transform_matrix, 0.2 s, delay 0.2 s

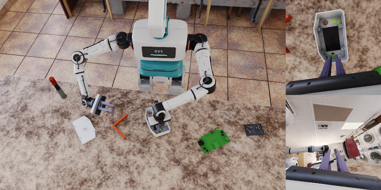R 473 -255 1010, 38 82 42, 91 -25 -33, 23. L 502 31 831, 1 2 -100, -42 91 1, 15. Base. Camera 1091 85 2176, -53 -12 -84, -11 99 -7
right matrix: 0.163 0.911 0.379 0.473 -0.509 -0.251 0.823 -0.255 0.845 -0.327 0.423 1.010; gripper: 0.023
left matrix: -0.907 -0.422 0.007 0.502 -0.421 0.907 0.015 0.031 -0.013 0.011 -1.000 0.831; gripper: 0.015
base: 0.000 0.000 0.000

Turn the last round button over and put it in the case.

left matrix: -0.907 -0.421 -0.009 0.503 -0.421 0.906 0.045 0.031 -0.011 0.044 -0.999 0.810; gripper: 0.005
